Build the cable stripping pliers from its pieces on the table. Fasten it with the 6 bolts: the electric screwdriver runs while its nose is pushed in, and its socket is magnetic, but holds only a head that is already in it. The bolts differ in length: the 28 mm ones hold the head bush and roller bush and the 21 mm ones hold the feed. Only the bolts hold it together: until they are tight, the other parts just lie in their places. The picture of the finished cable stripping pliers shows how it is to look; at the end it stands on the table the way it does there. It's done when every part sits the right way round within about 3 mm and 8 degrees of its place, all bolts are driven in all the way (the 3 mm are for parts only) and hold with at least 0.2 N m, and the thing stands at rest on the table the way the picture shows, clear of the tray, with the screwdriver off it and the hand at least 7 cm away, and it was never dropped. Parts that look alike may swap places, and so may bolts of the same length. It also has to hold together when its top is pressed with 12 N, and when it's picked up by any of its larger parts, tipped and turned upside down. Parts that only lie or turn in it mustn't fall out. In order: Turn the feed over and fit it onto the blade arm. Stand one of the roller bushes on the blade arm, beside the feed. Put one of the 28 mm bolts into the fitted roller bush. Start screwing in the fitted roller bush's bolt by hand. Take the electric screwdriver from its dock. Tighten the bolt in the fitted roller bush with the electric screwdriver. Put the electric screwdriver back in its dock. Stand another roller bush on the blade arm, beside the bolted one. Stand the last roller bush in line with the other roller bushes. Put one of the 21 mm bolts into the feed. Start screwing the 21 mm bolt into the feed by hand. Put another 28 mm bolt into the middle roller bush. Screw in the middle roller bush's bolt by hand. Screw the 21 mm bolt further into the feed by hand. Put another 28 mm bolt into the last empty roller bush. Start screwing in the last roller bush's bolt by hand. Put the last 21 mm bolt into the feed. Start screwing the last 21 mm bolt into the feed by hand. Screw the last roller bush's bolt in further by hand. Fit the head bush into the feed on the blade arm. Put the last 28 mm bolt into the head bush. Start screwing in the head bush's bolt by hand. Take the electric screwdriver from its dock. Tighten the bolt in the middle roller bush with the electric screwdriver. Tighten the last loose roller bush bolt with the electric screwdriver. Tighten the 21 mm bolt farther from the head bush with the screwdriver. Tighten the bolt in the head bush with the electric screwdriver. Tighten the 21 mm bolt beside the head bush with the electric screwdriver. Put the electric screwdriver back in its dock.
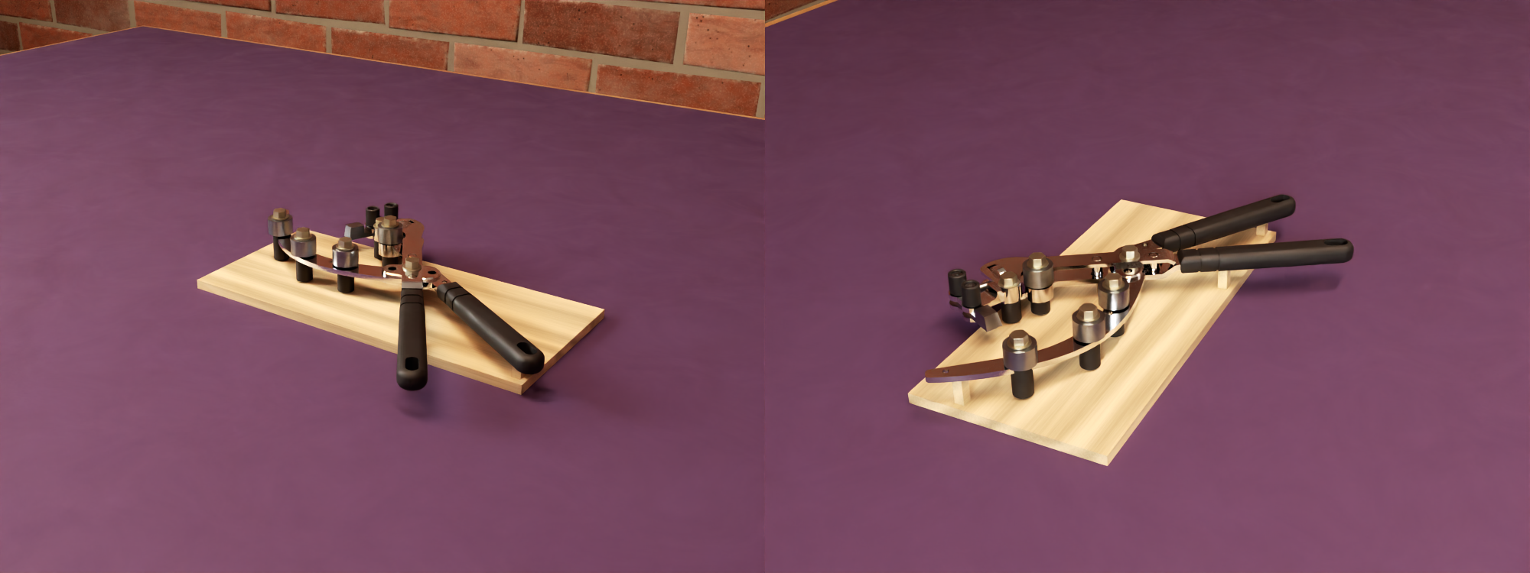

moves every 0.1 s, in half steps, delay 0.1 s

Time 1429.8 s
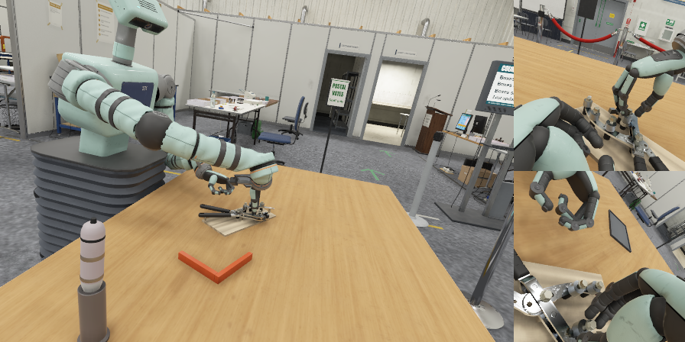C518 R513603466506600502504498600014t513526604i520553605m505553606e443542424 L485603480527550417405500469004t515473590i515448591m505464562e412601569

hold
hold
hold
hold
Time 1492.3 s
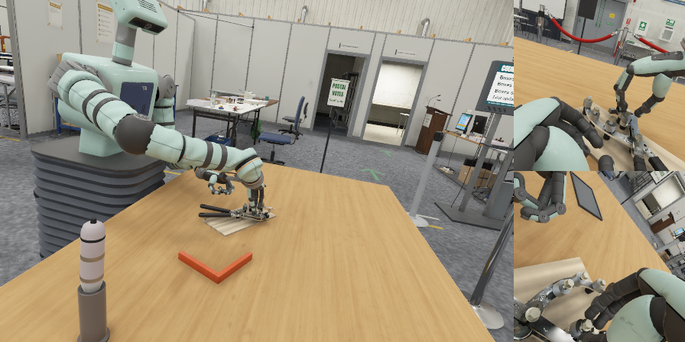C518 R514603466510599501528496596013t512526604i520552605m505552605e438545417 L485603480527550417405500469004t515473590i515448591m505464562e412601569

R497496503496466499500
hold
R499496501500498500500
R497496500500500500500t500501500m500498500
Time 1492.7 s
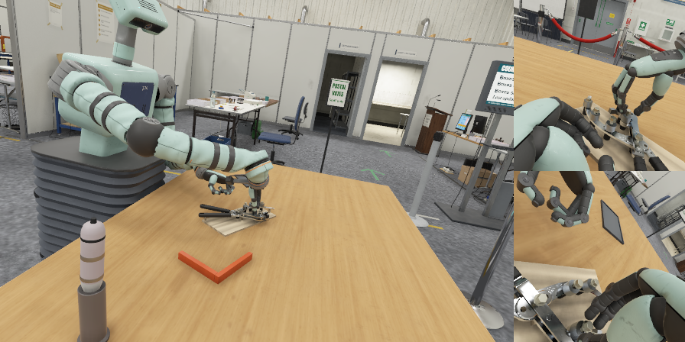C518 R514603466511599501513497599013t512526604i520552605m505552605e440545420 L485602480527550417405500469004t515473590i515448591m505464562e412601569

Rt500505500i500496500m500495500
hold
Ri500496500
Rt501502499i500499499m500499499
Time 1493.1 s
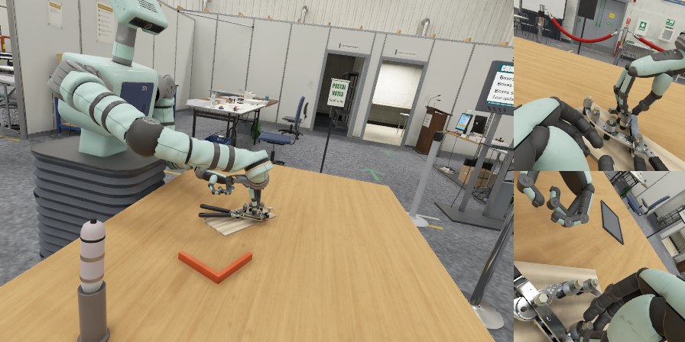C518 R514603466511599501513497599006t512530604i520549605m505548605e440545420 L485603480527550417405500469004t515473590i515448591m505464562e412601569

hold
R499498501500502500500t501503499i500498499m500498499
R499498501501516501500
R497496500504536501500t500502500
R497496500506562500500
